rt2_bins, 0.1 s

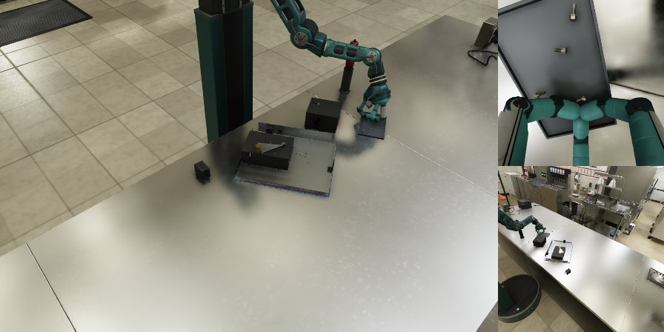R 556 175 0, -1 0 -100, -96 26 1, 1, tips 0 -10 135, 7 4 134, -8 4 134. Base. Camera 1154 -1002 932, -54 48 -69, 67 74 0

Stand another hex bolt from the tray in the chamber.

0 128 128 132 128 128 128 255 128 128 128 128 128 128 128 128 128 128 128 128
